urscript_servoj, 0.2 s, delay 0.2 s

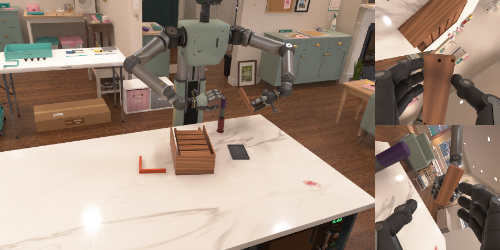R joints 59 60 -85 96 -8 52 76, 520 -99 1019, 0 100 -5, 33 5 94, 61, tips 0 -40 145, 23 39 146, 0 39 147, -23 39 147. L joints 79 49 -104 86 -8 47 -75, 595 71 1005, 2 -96 -27, 67 -19 71, 39, tips 0 29 144, 23 -28 146, 0 -28 146, -23 -28 146. Torso joints 760. Base. Camera 1991 -934 1729, -81 36 -46, 38 92 5
servoj([1.0231, 1.0416, -1.4776, 1.6828, -0.1476, 0.9053, 1.3178]) # right
rq_move(131) # right
set_thumb([0.000, -0.040, 0.145]) # right
set_index([0.023, 0.039, 0.146]) # right
set_middle([0.000, 0.039, 0.147]) # right
set_ring([-0.023, 0.039, 0.147]) # right
servoj([1.3791, 0.8535, -1.8134, 1.4983, -0.1372, 0.8193, -1.3067]) # left
rq_move(176) # left
set_thumb([0.000, 0.029, 0.144]) # left
set_index([0.023, -0.028, 0.146]) # left
set_middle([0.000, -0.028, 0.146]) # left
set_ring([-0.023, -0.028, 0.146]) # left
set_torso([0.760])
set_base([0.000, 0.000, 0.0000])

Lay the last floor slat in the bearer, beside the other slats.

servoj([0.9707, 0.9289, -1.4380, 1.6519, -0.1200, 0.8541, 1.3740]) # right
rq_move(130) # right
set_thumb([0.000, -0.041, 0.145]) # right
servoj([1.1621, 0.7640, -1.7439, 1.4628, 0.1721, 0.8535, -1.5606]) # left
rq_move(205) # left
set_thumb([0.000, 0.019, 0.142]) # left
set_index([0.023, -0.023, 0.145]) # left
set_middle([0.000, -0.022, 0.145]) # left
set_ring([-0.023, -0.022, 0.145]) # left
set_base([0.000, 0.000, 0.0002])
